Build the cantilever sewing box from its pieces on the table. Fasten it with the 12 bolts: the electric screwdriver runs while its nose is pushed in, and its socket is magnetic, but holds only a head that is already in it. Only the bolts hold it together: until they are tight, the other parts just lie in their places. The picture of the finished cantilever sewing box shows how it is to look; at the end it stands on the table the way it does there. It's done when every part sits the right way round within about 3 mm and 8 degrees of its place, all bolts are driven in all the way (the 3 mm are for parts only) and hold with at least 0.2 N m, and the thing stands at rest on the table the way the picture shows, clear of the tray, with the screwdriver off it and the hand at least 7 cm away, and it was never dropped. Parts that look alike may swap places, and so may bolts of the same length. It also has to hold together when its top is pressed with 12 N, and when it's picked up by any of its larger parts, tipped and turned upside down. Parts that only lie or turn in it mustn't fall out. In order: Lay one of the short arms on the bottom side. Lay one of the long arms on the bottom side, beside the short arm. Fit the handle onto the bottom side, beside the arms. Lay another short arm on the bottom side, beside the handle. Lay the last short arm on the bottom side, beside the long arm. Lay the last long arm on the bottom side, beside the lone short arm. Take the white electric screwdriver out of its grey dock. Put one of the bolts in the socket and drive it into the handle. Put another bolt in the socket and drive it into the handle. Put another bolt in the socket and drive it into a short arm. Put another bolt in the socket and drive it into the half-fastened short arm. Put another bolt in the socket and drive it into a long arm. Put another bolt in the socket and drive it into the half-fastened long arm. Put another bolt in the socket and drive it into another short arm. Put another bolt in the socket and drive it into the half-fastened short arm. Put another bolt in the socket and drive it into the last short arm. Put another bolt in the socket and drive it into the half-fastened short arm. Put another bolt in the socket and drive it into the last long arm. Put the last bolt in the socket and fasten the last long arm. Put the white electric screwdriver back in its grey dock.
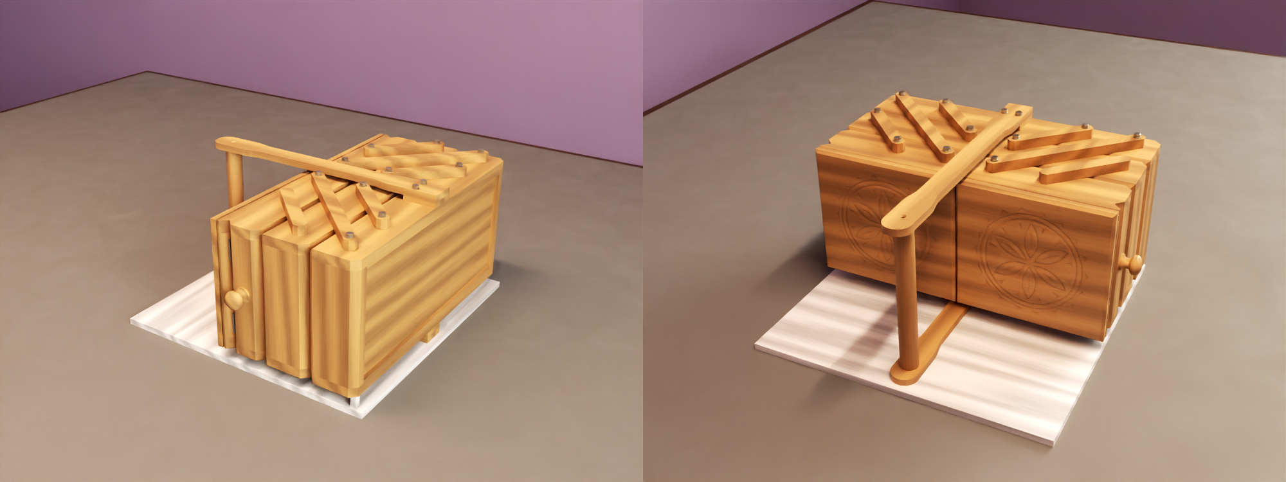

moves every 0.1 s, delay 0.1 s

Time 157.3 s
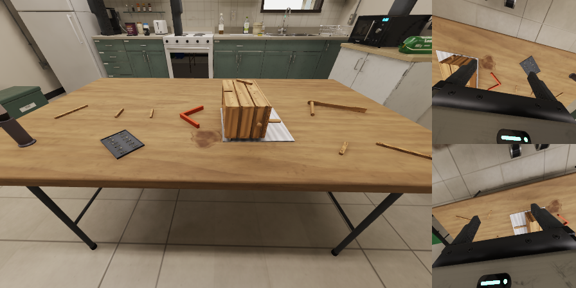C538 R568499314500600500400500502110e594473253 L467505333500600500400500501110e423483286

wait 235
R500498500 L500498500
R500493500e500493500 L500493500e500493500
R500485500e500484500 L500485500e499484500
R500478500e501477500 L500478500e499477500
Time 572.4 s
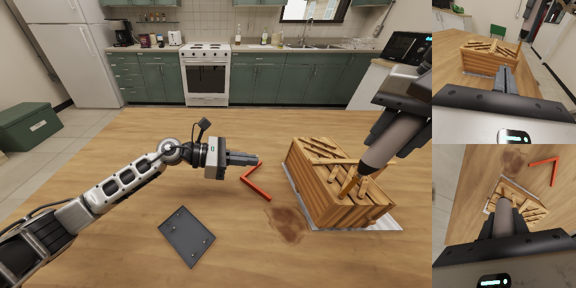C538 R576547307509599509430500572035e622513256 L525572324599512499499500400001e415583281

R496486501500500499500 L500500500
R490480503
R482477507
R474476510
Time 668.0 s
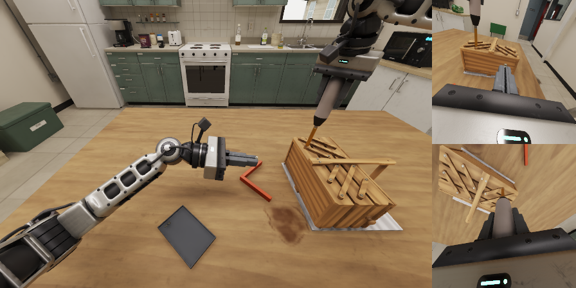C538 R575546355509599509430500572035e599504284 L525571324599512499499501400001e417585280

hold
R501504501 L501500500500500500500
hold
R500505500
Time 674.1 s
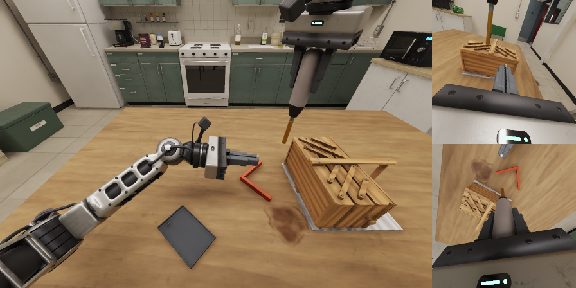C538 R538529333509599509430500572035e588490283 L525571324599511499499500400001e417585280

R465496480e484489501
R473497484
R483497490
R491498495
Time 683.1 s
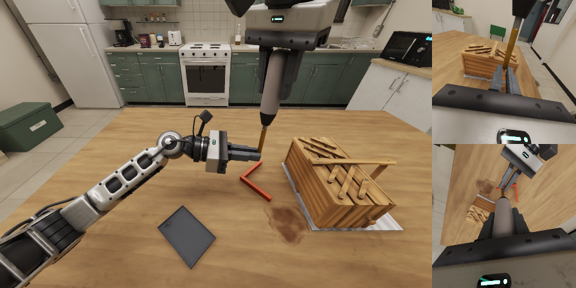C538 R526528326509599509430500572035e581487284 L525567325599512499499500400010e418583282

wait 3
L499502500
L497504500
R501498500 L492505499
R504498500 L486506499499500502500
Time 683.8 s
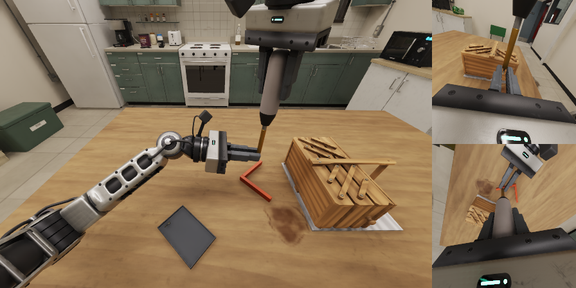C538 R525528326508599509430499572035e582487284 L525567325599511499499500400010e417583281

R510499502 L480508498497499505500
R518499504 L474512495494499510500
R529500506 L470517491491498516500
R539501508 L467522489489496521500
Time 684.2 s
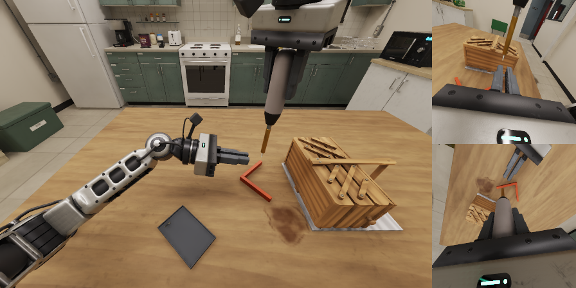C538 R531528327509599509430500572035e587489283 L515572324598522499501494400007e407579279

R545502510e526509488 L464527487487494525500
R549502511 L462530486486493528500
R550502511 L460531485486491529500
R551503511 L459532485487489530500
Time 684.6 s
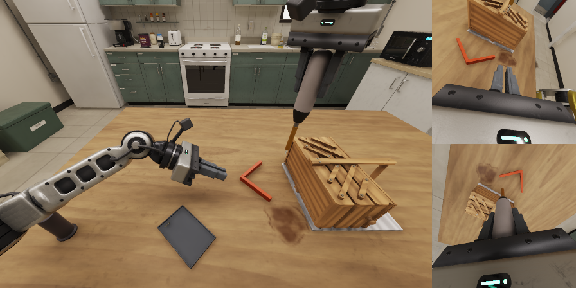C538 R551529332509599509430500572035e598494278 L500583318583556500515477404007e395567278

R551502511 L459532485487488530500
R550502511e517509489 L458531485489486530500
R550502511 L458530485491485530500
R550502512 L458528484492485530500
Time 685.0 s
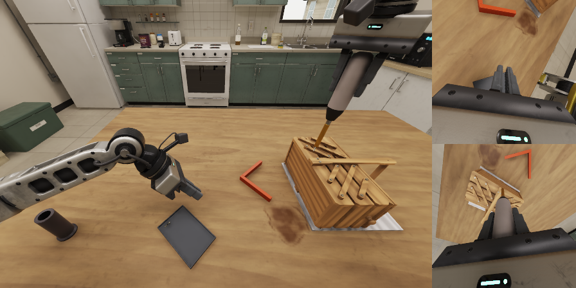C538 R572531337509599509430500572035e606499273 L482597311551586501544474414007e390561278

R549503511 L460527485494485528500
R544504510 L463526487496485526500
R537506509 L468525488497487522500
R528509507 L477522491499491517500
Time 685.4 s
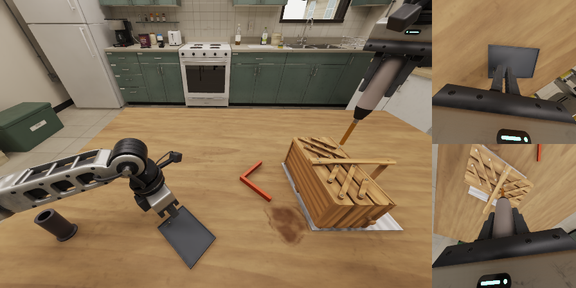C538 R592533341509599509430500572035e610503272 L466608305514599500569490429007e391560279

R518511504 L485520494499494511500
R509510501e503502497 L492516497499497506500
R502508500 L497512498
R499504500 L500507499
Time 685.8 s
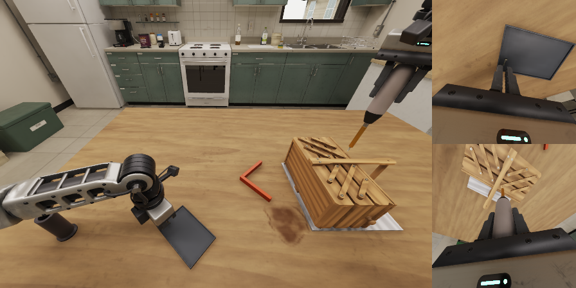C538 R599538343509599509430500572035e611505271 L460616303500600499575500434007e392562279

L500503500
hold
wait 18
R500500500 L500501500
R500501500 L501501500
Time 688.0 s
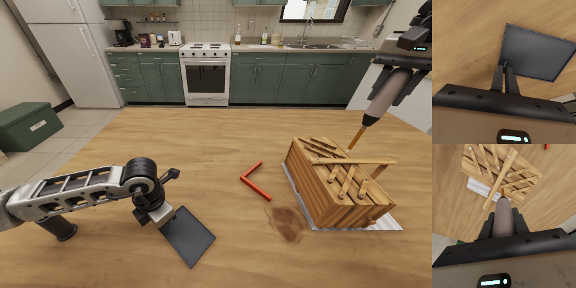C538 R599539343509599509430500572035e611505271 L460617303500600500575500434007e392563278

R500502499 L502502501
R499503499 L503503501
R499504499 L503503501
R499504500 L502503501
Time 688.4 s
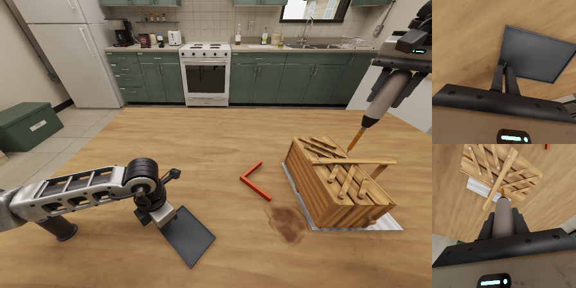C538 R599541343509599509430500572035e612506271 L461618303500600499575500434007e393563279

R500502500 L501502500
R500501500 L501502500
hold
R500500499 L500501500
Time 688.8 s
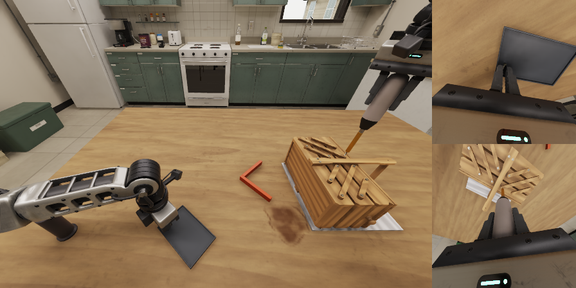C538 R599542343509599509430500572035e612506271 L461619304500600499575500434007e393564279

R499500499 L499502500
R499500500 L499503499
R500501500
R500501500 L500502500
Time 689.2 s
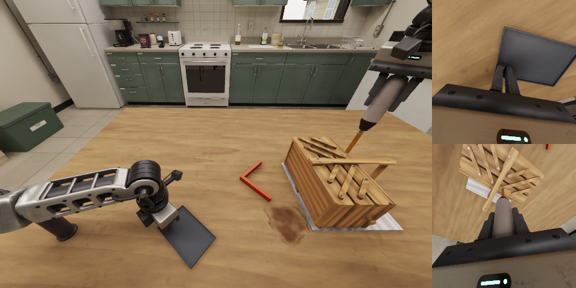C538 R599543343509599509430500572035e612507270 L461620303500600499575499434007e393564279

R500501499
L500501500
R500499500
R500499500
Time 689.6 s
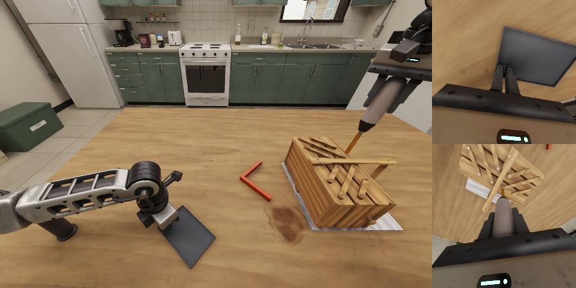C538 R599543343509599509430500572035e613507270 L461620303500600500575500434007e393564279

L500501500500500500493
hold
hold
hold
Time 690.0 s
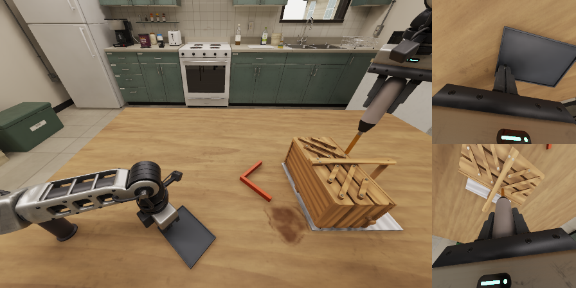C538 R599544343509599509430500572035e613507270 L461620303500600500575500434001e393564279

hold
hold
hold
hold
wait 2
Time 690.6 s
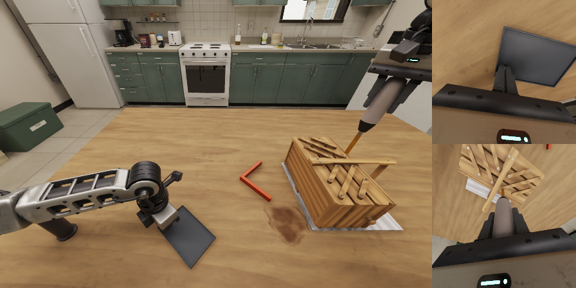C538 R599544343509599509430500572035e613507270 L461620303500600500575500434001e393564279

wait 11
R500500500 L500500500
R500502500 L500498500
R500503500 L501494500500500499500
R500504499 L503489501501501498500
R500504499 L509484503501503494500
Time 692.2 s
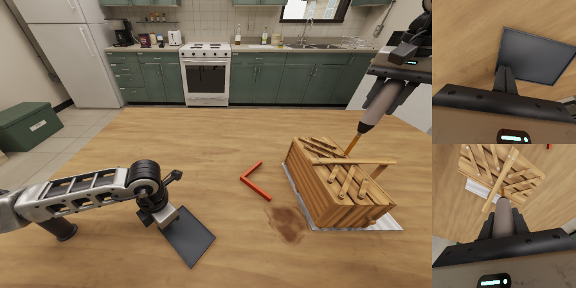C538 R599545343509599509430500572035e613507270 L462618304502600500575499434001e393564279

R500506500 L518480505500506489500
R500506500 L528477509501510483500
R500505500 L536475511502513478500
L541473513504515474500
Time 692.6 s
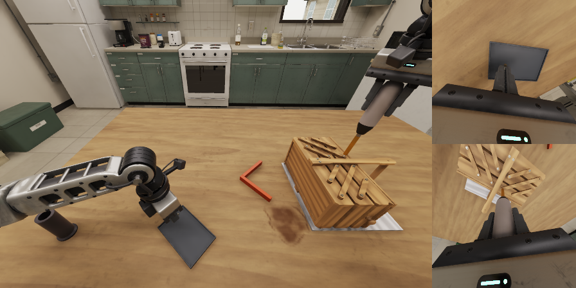C538 R599546343510599509430500572035e613508270 L475607308529596500560482422001e393562280

R501505500 L544472514506516472500
L545471514507515471500
L546469514509514470500
L546468515511513470500
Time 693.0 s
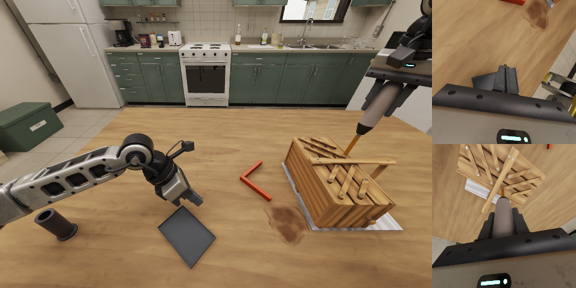C538 R599546343509599509430500572035e613508270 L492596313562579500535472410001e395565280

R501505500 L546468515512512470500
L544468514513511470500
L542469514514509470500
L540470513514507472500
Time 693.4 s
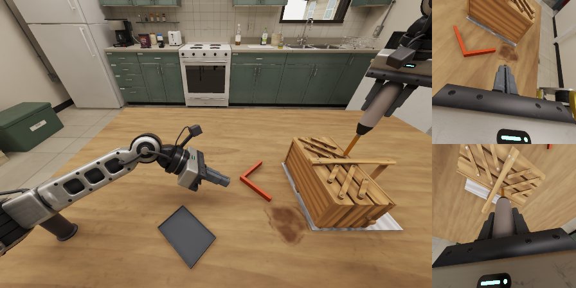C538 R599546343509599509430500572035e613508270 L510582319589545499509481402001e403574281

L537472512514506474500
L529477510512504479500
R500505500 L521483508509502484500
L513490505505501491500
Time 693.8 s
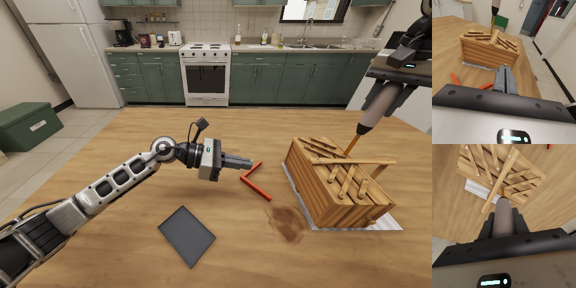C538 R599546343509599509430500572035e613508270 L523572324599516499499497400001e415583281

L507495502503500496500
L503498501501500498500
R501505500
L500500500
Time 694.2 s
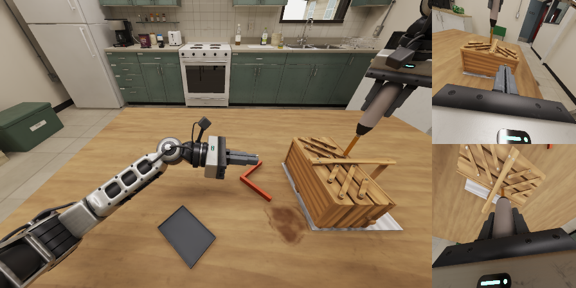C538 R599546343509599509430500572035e613508270 L525571324599511499499500400001e417585280

hold
hold
hold
hold
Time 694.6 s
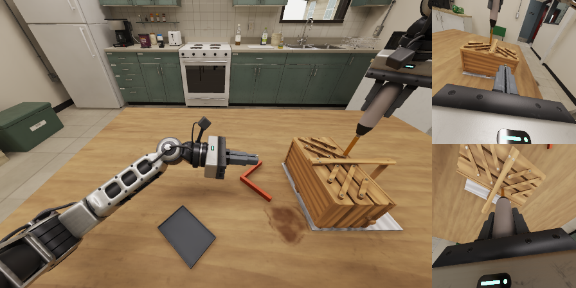C538 R599546343509599509430500572035e614508270 L525571324599511499499500400001e417584280

R500505500
hold
hold
R501505500
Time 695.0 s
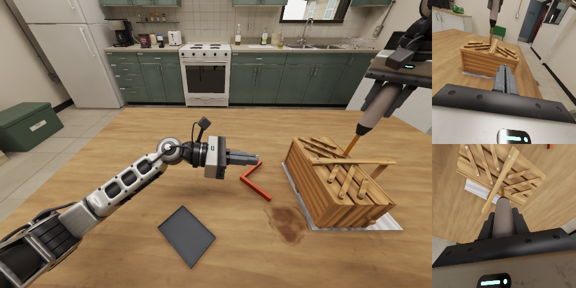C538 R599546343509599509430500572035e614508270 L525571324599511499499500400001e417584280

hold
hold
hold
hold
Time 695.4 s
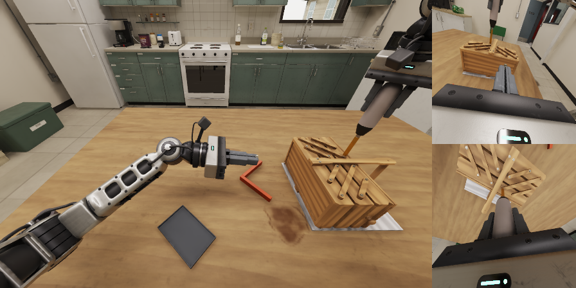C538 R599546343509599509430500572035e614508270 L525571324599511499499500400001e417584280

R500505500
hold
R501505500
hold
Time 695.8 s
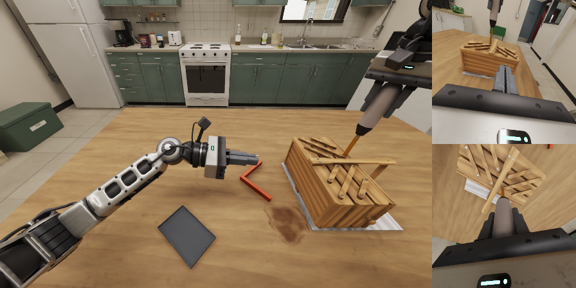C538 R599546343509599509430500572035e614508270 L525571324599511499499500400001e417584280

R501505500
hold
hold
hold
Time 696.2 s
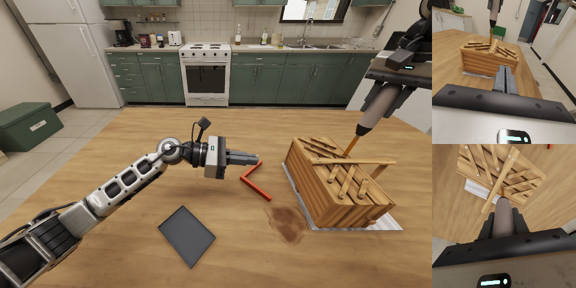C538 R599547343509599509430500572035e614508270 L525571324599511499499500400001e417584280

hold
R500505500
hold
hold
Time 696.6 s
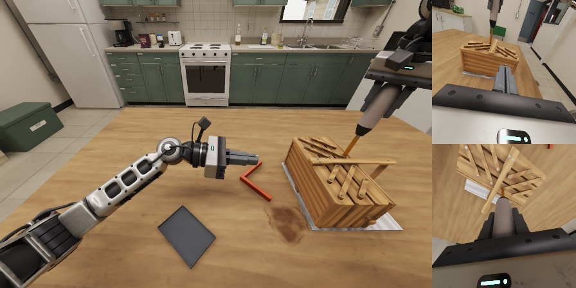C538 R599547343509599509430500572035e614508270 L525571324599511499499500400001e417584280

R501505500
hold
R501505500
hold
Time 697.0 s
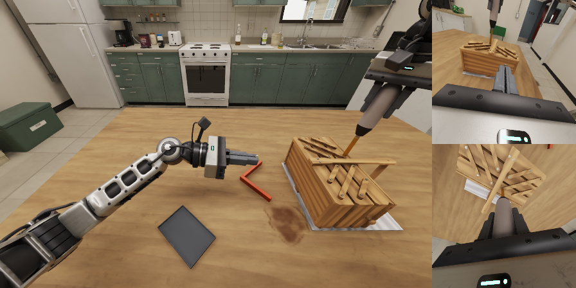C538 R599547343509599509430500572035e614508270 L525571324599511499499500400001e417584280

hold
hold
hold
hold
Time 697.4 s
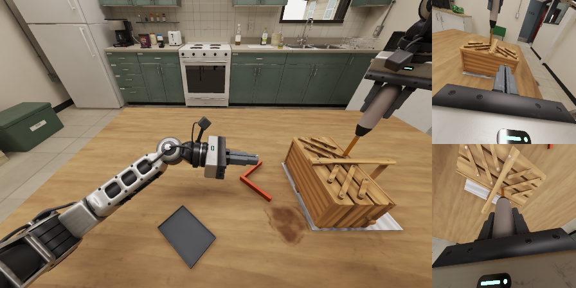C538 R599547343509599509430500572035e614508270 L525571324599511499499500400001e417584280

R500505500
hold
hold
hold
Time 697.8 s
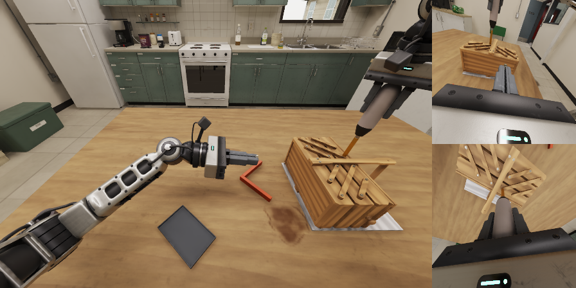C538 R599547343509599509430500572035e614508270 L525571324599511499499500400001e417584280

hold
hold
hold
hold
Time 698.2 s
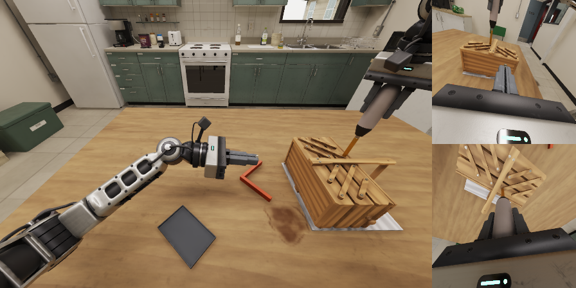C538 R599547343509599509430500571035e614509270 L525571324599511499499500400001e417584280

hold
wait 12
R501504500
hold
R501502500
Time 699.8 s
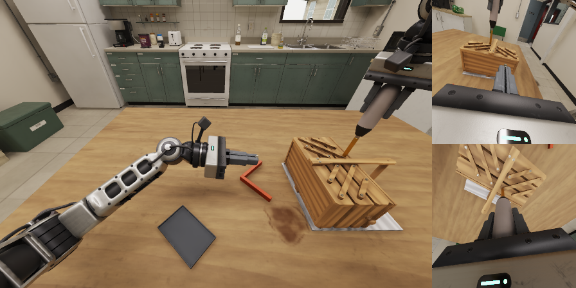C538 R599547343509599509430500572035e614509270 L525571324599511499499500400001e417584280

R501501500
R501498500
R500496500
R498492499
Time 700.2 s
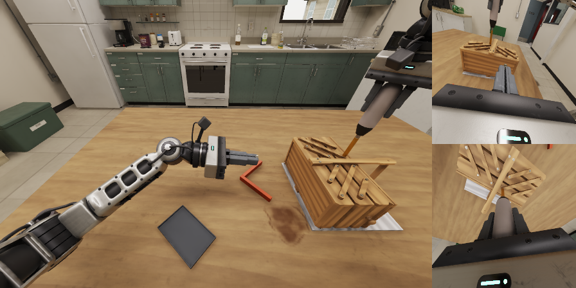C538 R599546343509599509430500572035e613508270 L525571324599511499499500400001e417584280

R494486498
R486480496
R478480495
R470479493
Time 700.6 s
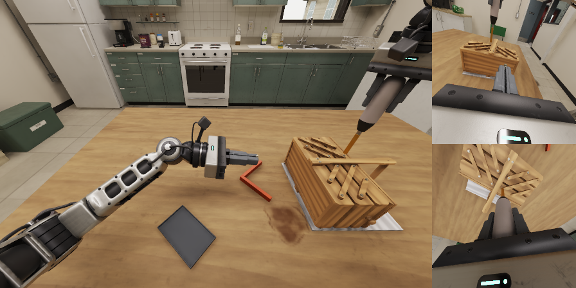C538 R595541342509599509430500572035e612505271 L525571324599511499499500400001e417584280

R463479491e490485504
R458481490
R455484490
R453488490
